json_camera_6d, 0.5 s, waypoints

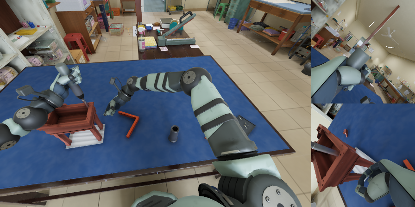R -233 59 568, -41 80 -44, -56 16 81, 0, tips 15 34 90, 16 43 92, 6 37 56, -8 35 50. L -251 -112 435, 87 -44 22, 49 70 -53, 0, tips 30 -55 86, 17 -30 60, 5 -30 59, -7 -26 54. Base. Head -23 48. Camera 1359, 0 -67 -75
{"right": {"position": [-0.233, 0.059, 0.568], "rotation": [-0.722, -0.576, -0.383, -0.560, 0.163, 0.812], "gripper": 0.000, "thumb": [0.015, 0.034, 0.090], "index": [0.016, 0.043, 0.092], "middle": [0.006, 0.037, 0.056], "ring": [-0.008, 0.035, 0.050]}, "left": {"position": [-0.251, -0.112, 0.435], "rotation": [-0.077, -0.565, -0.821, 0.488, 0.697, -0.526], "gripper": 0.000, "thumb": [0.030, -0.055, 0.086], "index": [0.017, -0.030, 0.060], "middle": [0.005, -0.030, 0.059], "ring": [-0.007, -0.026, 0.054]}, "base": [0.000, 0.000, 0.000], "head": [-0.394, 0.837]}

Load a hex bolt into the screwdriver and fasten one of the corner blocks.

{"right": {"position": [-0.232, 0.059, 0.568], "rotation": [-0.723, -0.576, -0.383, -0.560, 0.163, 0.812], "gripper": 0.000, "thumb": [0.015, 0.037, 0.089], "index": [0.016, 0.040, 0.090], "middle": [0.006, 0.037, 0.056], "ring": [-0.008, 0.035, 0.049]}, "left": {"position": [-0.250, -0.109, 0.438], "rotation": [-0.073, -0.566, -0.821, 0.488, 0.698, -0.525], "gripper": 0.000, "thumb": [0.028, -0.061, 0.082], "index": [0.018, -0.037, 0.045], "middle": [0.005, -0.038, 0.045], "ring": [-0.009, -0.037, 0.043]}, "base": [0.000, 0.000, 0.000], "head": [-0.392, 0.837]}
